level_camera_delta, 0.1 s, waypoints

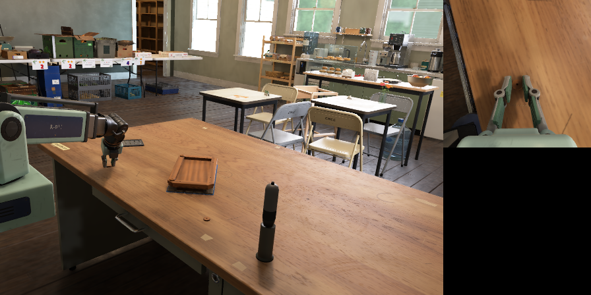R -428 551 1417, -27 83 49, 88 1 48, 21. Base. Camera 578, 2 31 95, 100 -6 0

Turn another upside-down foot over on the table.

R502498500449500472498 B500500500
